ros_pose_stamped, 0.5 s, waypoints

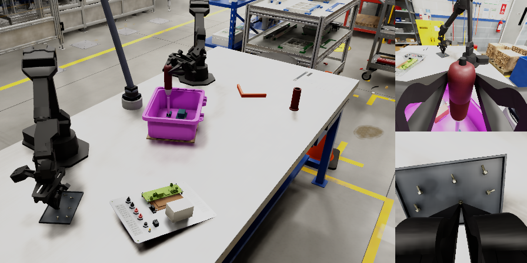R 303 -689 15, 1 -1 -100, 49 -87 1, 2. L 227 -8 239, -18 -95 -25, -98 19 -1, 35. Camera 1162 -1195 852, -47 72 -52, 83 56 3
right_pose: {position: {x: 0.3027, y: -0.6887, z: 0.0150}, orientation: {x: 0.968, y: 0.251, z: 0.002, w: 0.005}}
right_gripper: {position: 0.0018}
left_pose: {position: {x: 0.2266, y: -0.0075, z: 0.2390}, orientation: {x: 0.500, y: -0.611, z: 0.392, w: 0.472}}
left_gripper: {position: 0.0350}

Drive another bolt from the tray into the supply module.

right_pose: {position: {x: 0.3025, y: -0.6885, z: 0.0150}, orientation: {x: 0.968, y: 0.251, z: 0.002, w: 0.005}}
right_gripper: {position: 0.0000}
left_pose: {position: {x: 0.2260, y: -0.0063, z: 0.2355}, orientation: {x: 0.500, y: -0.610, z: 0.393, w: 0.473}}
left_gripper: {position: 0.0249}
